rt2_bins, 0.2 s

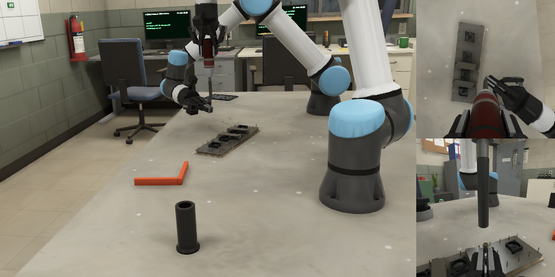R 498 -54 108, -70 70 -14, 71 71 0, 2. L 481 -39 317, 0 0 -100, 98 -18 0, 36. Camera 209 1367 463, 19 -93 -31, -98 -18 -5

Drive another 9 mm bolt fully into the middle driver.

0 128 128 128 128 128 128 252 128 128 120 128 128 128 175
